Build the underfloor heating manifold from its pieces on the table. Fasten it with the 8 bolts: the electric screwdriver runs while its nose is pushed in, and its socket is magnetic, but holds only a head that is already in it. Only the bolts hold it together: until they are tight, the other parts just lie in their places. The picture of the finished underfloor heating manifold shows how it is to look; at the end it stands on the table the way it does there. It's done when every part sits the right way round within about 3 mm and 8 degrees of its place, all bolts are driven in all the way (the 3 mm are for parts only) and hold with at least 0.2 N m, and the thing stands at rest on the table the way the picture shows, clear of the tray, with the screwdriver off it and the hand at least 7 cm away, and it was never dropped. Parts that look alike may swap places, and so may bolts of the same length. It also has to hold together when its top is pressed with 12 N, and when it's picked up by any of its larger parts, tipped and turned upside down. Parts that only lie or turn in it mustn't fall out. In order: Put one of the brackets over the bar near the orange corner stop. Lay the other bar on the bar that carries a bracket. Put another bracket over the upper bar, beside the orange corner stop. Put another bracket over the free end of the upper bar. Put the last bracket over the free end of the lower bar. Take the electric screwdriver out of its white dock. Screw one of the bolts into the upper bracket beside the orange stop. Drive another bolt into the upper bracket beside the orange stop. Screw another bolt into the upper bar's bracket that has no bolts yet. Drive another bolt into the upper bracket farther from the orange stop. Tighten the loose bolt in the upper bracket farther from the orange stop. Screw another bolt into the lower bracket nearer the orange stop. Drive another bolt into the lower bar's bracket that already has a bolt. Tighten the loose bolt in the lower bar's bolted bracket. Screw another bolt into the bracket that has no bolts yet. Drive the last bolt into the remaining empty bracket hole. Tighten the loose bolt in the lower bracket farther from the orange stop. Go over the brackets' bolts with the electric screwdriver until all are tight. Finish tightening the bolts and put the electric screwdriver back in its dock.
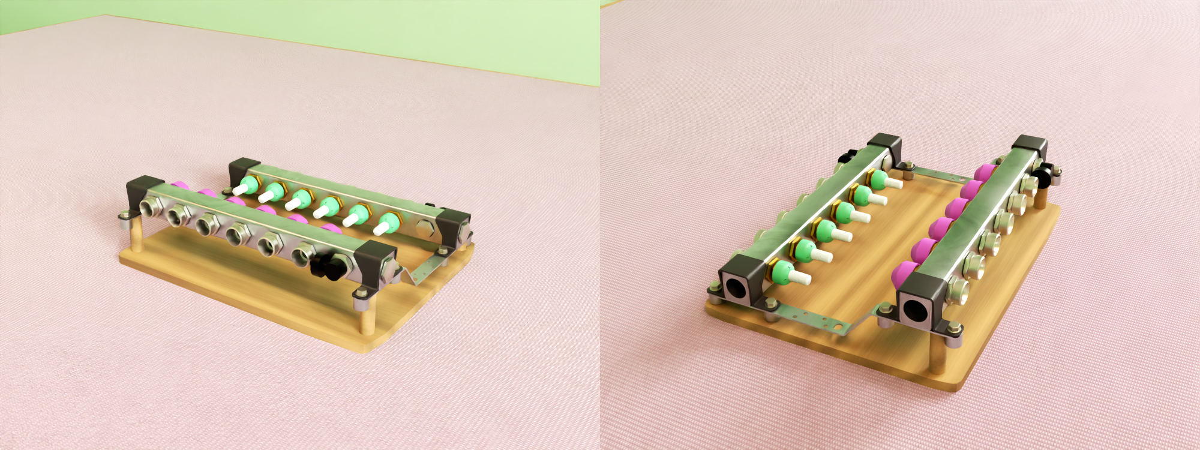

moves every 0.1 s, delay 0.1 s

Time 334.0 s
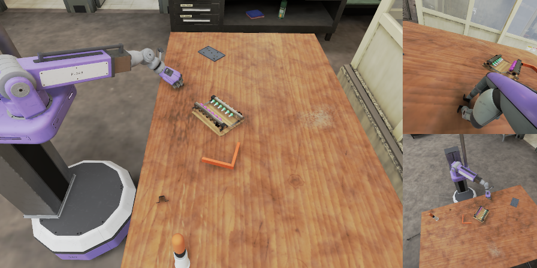C549 R468719533518593534589500454000t515534621i516564623m506534583r492531575l483532566e415667508

Rm500498496r500499496l501499496
Rm500499496r500499496l501499496
Rm500499496r500499496l501499496
Rm501499496r500499496l501500497
Rm501499496r500499496l500500497
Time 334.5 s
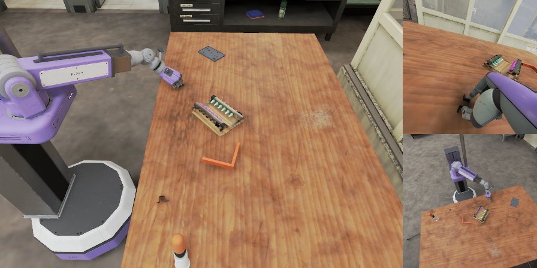C549 R468719533518593534589500454000t515534622i516564622m507533577r492529570l484530560e415667508

Rm500499496r500499496
Rm500499496r500500496
Rm500500497r500500496l500501499
Rm500500497
Rm500501498r500500497
Rm500501498
